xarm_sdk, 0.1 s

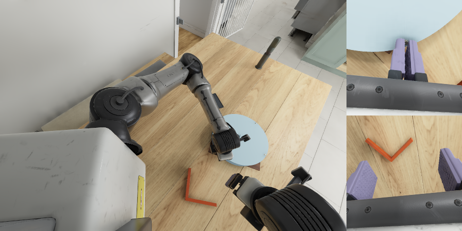R 362 38 274, 13 11 -98, 64 -77 0, 94. L 398 207 64, 21 0 -98, 4 -100 1, 5. Base. Camera 165 66 686, 4 49 -87, 100 -8 0
right.set_servo_cartesian([362.5, 38.2, 274.0, -180.0, -10.1, 40.0])
right.set_gripper_position(850)
left.set_servo_cartesian([397.9, 206.7, 64.4, 179.4, -11.9, 2.6])
left.set_gripper_position(41)
base.move(0.0, 0.0, 0.0)

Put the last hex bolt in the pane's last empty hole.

right.set_servo_cartesian([362.2, 38.1, 273.8, -180.0, -10.1, 40.0])
left.set_servo_cartesian([397.9, 206.7, 63.5, 179.5, -11.8, 2.6])
left.set_gripper_position(176)
base.move(0.0, -0.1, 0.0)
